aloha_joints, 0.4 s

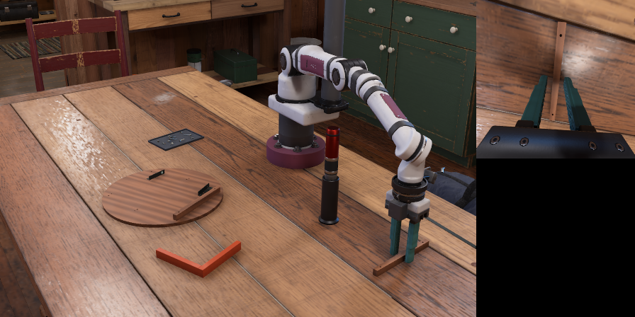R joints -78 76 34 -24 83 45, 118 558 779, 0 0 -100, -15 99 0, 28. Camera 964 1347 1509, -45 -79 -41, -86 50 -2
[-1.362, 1.333, 0.593, -0.415, 1.441, 0.794, 0.35]

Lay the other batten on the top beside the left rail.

[-1.361, 1.346, 0.579, -0.415, 1.443, 0.792, 0.00]
